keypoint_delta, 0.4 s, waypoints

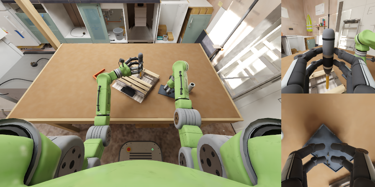R 242 665 437, 1 100 -2, -91 0 -41, 12, tips 18 -14 131, 18 14 131, -18 14 131, -18 -13 130. L -5 445 518, 82 -1 57, 57 0 -82, 23, tips 18 20 145, 18 -19 145, -18 -19 146, -18 20 146. Base. Head 0 58. Camera 1448, 0 85 53, 100 0 0

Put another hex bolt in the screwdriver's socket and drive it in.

R500506500488499494510499504t500508495i500487493m500488493r500513494 L500499500492501512508501488t500471485i500543473m500543473r500457475
